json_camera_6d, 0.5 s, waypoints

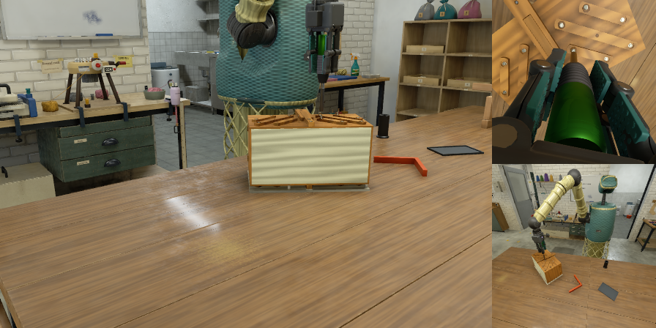R 194 -248 1083, 3 95 32, 68 21 -70, 29. Base. Camera 387, -1 -96 -29
{"arm": {"position": [0.194, -0.248, 1.083], "rotation": [0.729, -0.238, 0.642, 0.684, 0.212, -0.698], "gripper": 0.029}, "base": [0.000, 0.000, 0.000]}

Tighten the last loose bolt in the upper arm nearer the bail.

{"arm": {"position": [0.194, -0.242, 1.087], "rotation": [0.730, -0.227, 0.645, 0.683, 0.212, -0.699], "gripper": 0.001}, "base": [0.000, 0.000, 0.000]}
